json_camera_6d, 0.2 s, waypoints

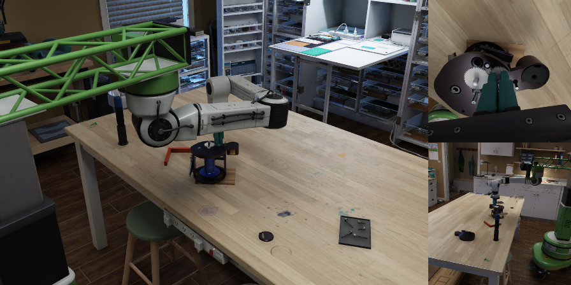R 17 -4 1705, 2 90 44, 98 -11 17, 7. Base. Camera 896, -2 -90 -44
{"arm": {"position": [0.017, -0.004, 1.705], "rotation": [-0.196, -0.432, 0.880, 0.980, -0.107, 0.166], "gripper": 0.007}, "base": [0.000, 0.000, 0.000]}

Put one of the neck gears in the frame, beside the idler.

{"arm": {"position": [0.018, -0.003, 1.706], "rotation": [-0.231, -0.428, 0.874, 0.973, -0.121, 0.198], "gripper": 0.004}, "base": [0.000, 0.000, 0.000]}
